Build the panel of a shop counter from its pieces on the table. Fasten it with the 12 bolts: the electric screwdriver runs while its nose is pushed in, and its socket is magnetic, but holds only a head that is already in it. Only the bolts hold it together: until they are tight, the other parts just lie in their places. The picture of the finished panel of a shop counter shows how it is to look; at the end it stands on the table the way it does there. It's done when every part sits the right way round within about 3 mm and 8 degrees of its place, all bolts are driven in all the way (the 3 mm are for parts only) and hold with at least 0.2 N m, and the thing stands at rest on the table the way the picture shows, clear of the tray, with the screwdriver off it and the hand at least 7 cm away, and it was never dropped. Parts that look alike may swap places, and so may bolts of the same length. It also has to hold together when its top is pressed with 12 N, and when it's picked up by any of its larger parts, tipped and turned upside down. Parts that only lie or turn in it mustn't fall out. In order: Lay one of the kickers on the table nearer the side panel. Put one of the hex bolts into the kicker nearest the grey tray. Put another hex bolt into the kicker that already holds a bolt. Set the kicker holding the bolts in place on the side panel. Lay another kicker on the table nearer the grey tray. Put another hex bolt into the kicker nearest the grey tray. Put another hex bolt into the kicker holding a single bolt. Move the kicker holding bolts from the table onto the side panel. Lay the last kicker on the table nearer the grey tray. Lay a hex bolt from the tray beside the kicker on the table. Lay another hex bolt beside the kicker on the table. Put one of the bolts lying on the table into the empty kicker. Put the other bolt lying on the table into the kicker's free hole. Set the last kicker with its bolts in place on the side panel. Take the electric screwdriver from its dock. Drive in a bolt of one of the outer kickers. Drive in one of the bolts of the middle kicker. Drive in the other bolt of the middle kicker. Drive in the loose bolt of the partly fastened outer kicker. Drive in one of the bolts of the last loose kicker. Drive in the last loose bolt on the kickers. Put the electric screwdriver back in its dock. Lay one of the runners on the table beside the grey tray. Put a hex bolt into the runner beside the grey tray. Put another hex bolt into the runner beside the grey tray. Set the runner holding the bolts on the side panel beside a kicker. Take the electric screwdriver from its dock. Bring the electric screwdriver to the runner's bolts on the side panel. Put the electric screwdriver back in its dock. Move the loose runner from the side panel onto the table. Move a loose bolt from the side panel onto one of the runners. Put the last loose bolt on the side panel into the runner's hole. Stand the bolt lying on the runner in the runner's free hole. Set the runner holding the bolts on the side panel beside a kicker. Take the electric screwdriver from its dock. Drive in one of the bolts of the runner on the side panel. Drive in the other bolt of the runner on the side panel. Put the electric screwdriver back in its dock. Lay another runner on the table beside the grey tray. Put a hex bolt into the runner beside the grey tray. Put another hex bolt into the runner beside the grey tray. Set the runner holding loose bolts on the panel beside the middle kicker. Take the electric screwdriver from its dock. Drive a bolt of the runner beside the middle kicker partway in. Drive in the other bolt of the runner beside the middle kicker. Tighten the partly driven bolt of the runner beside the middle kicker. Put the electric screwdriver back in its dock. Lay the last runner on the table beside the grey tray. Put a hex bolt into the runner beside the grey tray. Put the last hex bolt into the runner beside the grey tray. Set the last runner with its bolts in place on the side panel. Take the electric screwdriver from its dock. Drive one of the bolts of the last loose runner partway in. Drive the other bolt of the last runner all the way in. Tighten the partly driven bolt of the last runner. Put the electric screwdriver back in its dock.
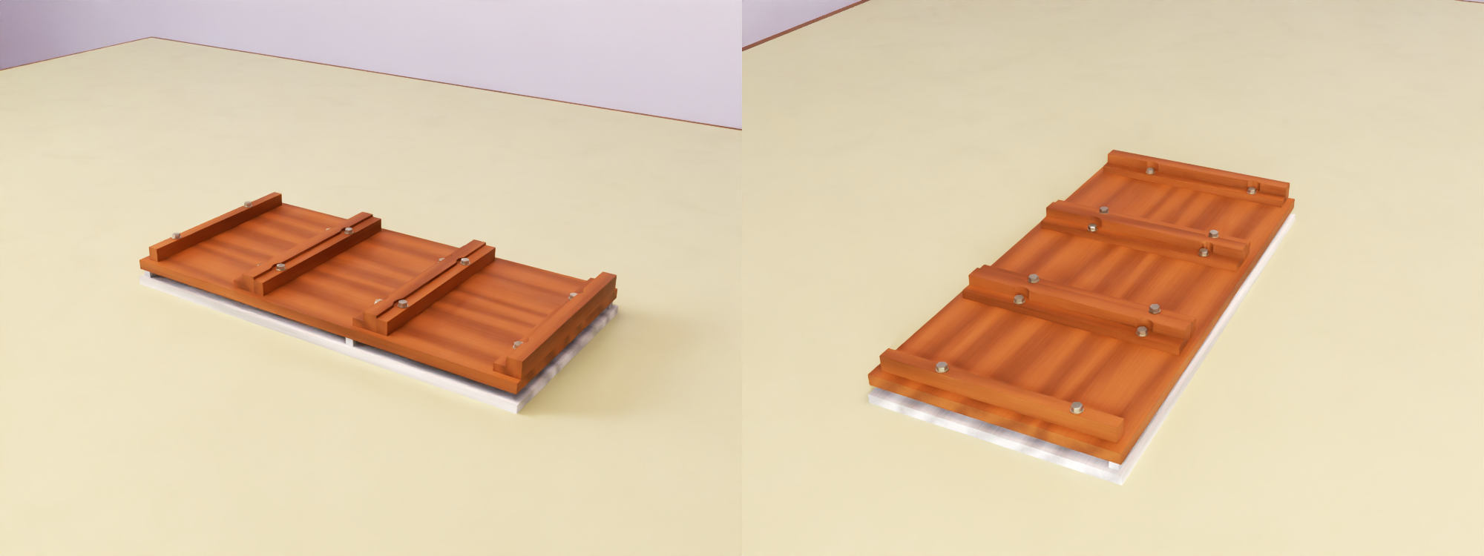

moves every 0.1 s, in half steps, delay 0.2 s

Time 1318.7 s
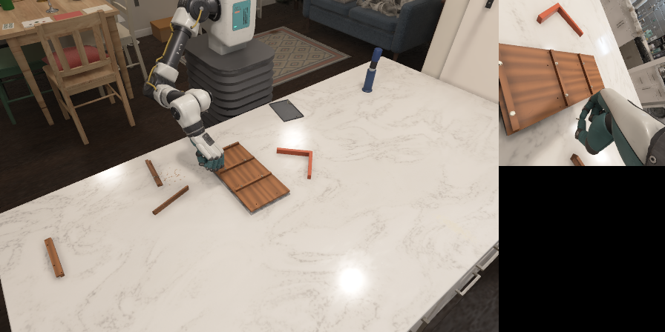C542 R460696460477596483589514456000t517539606i519552608m507544571r490540564l478539558e408663543

R427508481485536509500
R429508480485534509500
R429506476486534509500
R432502477485534507500
R439500478485532507500
